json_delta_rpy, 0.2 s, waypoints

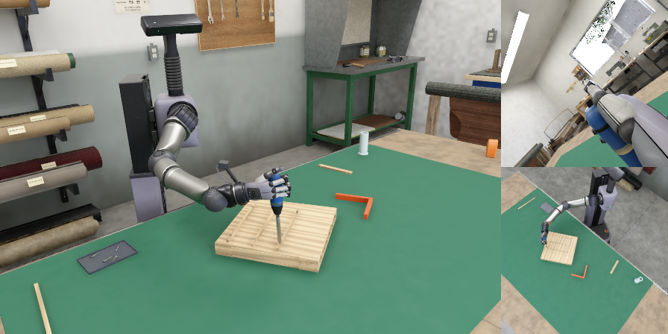R 355 -686 244, 88 44 20, 42 -90 10, 0, tips 56 80 66, 19 51 80, 4 46 78, -11 44 76. Base. Camera 144 -1642 654, 11 92 -37, 99 -14 -4

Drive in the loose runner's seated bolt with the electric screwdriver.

{"arm": {"position": {"x": 0.1, "y": 0.5, "z": 1.5}, "rotation": {"roll": -0.2, "pitch": 0.2, "yaw": 0.0}, "thumb": {"thumb_x": -1.4, "thumb_y": 0.5, "thumb_z": 0.4}, "index": {"index_x": -0.2, "index_y": -1.9, "index_z": -2.7}, "middle": {"middle_x": 0.2, "middle_y": -0.2, "middle_z": -2.6}, "ring": {"ring_x": 0.4, "ring_y": -0.5, "ring_z": -1.7}}, "base": {"forward": 0.1, "left": -0.1, "turn_left": 0.0}}
